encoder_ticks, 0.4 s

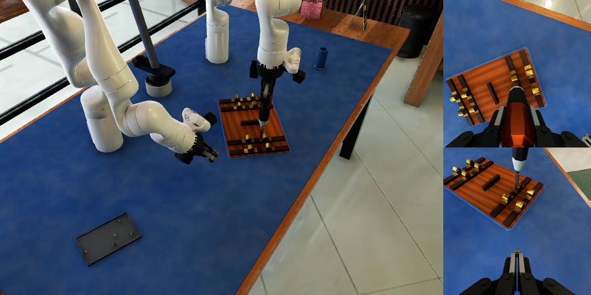R joints -38 37 -23 124 -49 35 138, 435 -264 864, 15 62 -77, 97 -24 0, 2. L joints 47 48 10 53 -5 86 121, 499 -64 961, -6 10 -99, 34 -93 -11, 30. Camera 875 -877 1617, -40 60 -70, 83 55 0
1615,2467,1783,3458,1494,2450,3623,2,2579,2597,2158,2646,1993,3023,3423,30

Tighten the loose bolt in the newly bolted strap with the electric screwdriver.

1616,2466,1783,3459,1495,2449,3621,0,2583,2488,2151,2856,1995,2838,3432,0
